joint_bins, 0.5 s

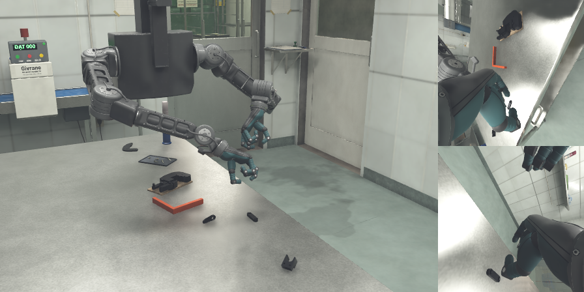R joints 74 10 -101 73 59 -22 -17, 606 135 94, 52 7 -85, 2 100 9, 19, tips 17 23 107, 17 70 108, 6 44 74, -10 41 66. L joints 16 49 -18 122 63 -78 -80, 494 248 177, 61 17 -78, 19 92 35, 16, tips 18 -25 107, 17 -69 107, 7 -43 74, -10 -40 66. Torso joints 350. Base. Camera 1928 -557 700, -87 39 -30, 41 91 -1

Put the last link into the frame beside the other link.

117 108 120 73 101 154 109 43 129 131 128 128 128 128 128 128 128 128 128 128 128 128 128 128 128 128 128 44 128 128 128 128 128 128 128 128 128 128 128 128 128 128 128 128
